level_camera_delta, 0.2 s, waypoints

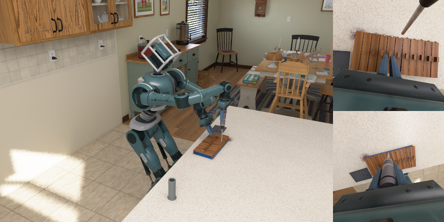R 363 746 1664, 0 100 0, -54 0 -84, 33. L 308 901 1741, 43 86 -27, -60 5 -80, 7. Base. Camera 985, 0 39 92, 100 0 0

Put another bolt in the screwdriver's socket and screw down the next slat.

R500499500500500500468 L524503543513513508501 B500500500
